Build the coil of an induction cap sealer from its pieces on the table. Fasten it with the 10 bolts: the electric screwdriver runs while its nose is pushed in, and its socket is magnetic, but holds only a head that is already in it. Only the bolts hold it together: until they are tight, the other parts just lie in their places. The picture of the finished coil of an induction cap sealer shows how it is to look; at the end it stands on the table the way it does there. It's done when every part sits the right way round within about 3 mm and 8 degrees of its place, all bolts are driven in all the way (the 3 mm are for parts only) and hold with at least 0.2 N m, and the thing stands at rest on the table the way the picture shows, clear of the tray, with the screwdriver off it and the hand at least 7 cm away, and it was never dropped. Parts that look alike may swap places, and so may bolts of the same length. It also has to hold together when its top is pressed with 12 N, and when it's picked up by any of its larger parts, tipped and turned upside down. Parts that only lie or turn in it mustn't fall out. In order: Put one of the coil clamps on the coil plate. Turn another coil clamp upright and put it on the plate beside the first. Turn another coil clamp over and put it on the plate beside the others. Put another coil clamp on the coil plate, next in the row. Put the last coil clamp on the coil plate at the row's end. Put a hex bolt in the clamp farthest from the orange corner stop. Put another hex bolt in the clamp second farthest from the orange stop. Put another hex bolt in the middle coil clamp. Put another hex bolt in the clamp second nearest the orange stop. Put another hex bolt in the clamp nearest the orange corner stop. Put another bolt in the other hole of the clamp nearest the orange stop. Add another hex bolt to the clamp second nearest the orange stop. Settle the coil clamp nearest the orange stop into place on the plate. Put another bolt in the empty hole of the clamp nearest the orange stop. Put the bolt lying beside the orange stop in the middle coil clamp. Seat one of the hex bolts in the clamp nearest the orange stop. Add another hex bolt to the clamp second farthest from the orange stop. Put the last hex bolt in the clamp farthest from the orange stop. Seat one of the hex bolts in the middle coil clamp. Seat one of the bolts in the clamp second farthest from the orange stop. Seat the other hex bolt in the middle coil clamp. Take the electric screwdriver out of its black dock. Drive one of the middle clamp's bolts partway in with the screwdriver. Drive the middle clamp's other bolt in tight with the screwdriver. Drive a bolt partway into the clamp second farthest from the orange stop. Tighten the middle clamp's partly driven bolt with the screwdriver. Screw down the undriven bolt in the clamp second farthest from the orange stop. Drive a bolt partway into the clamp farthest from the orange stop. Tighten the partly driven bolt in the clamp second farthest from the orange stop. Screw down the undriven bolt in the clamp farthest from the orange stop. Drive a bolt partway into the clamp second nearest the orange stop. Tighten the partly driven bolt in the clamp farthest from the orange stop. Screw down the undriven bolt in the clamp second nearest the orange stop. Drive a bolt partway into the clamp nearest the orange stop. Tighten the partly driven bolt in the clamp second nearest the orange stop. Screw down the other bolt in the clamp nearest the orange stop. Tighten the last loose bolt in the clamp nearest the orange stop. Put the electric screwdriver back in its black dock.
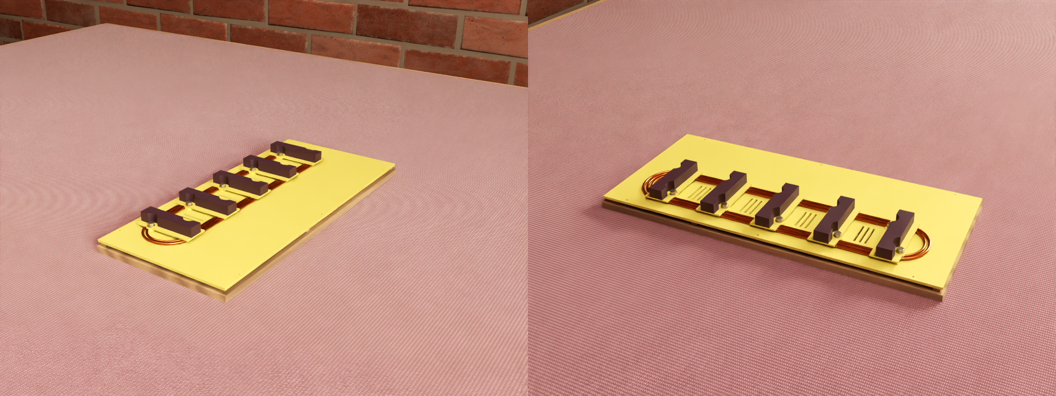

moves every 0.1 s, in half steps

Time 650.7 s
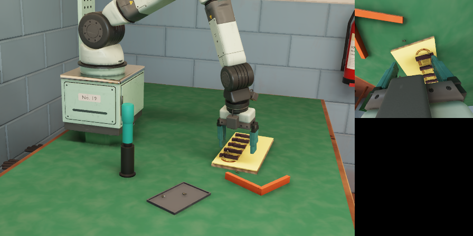C518 R550621561513598518414502551090e511494580

R497488440537522479500
R497496454526516485500
R498506476511508494500
R500508490
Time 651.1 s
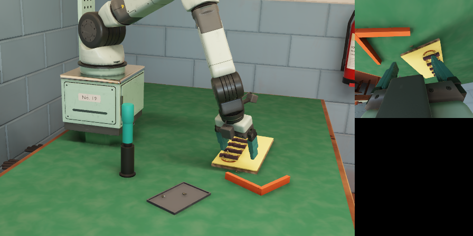C518 R549620552526591533421500561090e503498564

hold
hold
hold
R500500500
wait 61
R498502498498498500495
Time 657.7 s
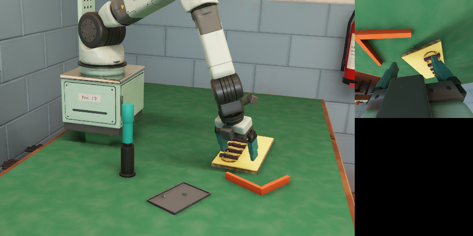C518 R550620551526591533421500561090e503498563

R498510498496498503500
R499518496489496508493
R497530494477490517493
R495536495468486524500
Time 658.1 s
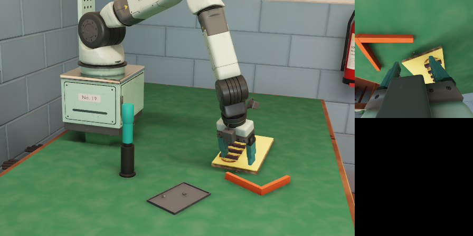C518 R549625550516596523418500557078e507500568

R495540493462486525493
R497538493462486523500
R499530496474490515493
R500524500485494507500
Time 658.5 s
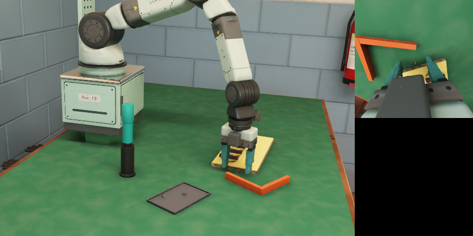C518 R548633549501600502413500550064e519506584

R500516498493498503493
R500508500
R500504500500500500493
hold
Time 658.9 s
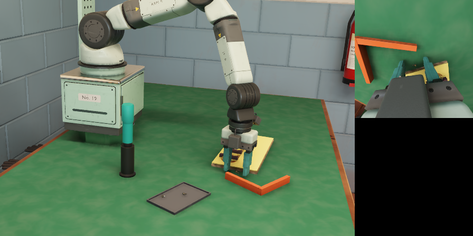C518 R548634549500600500413500549050e520508586

R500500500500500500493
hold
R500500500500500500493
R500500500
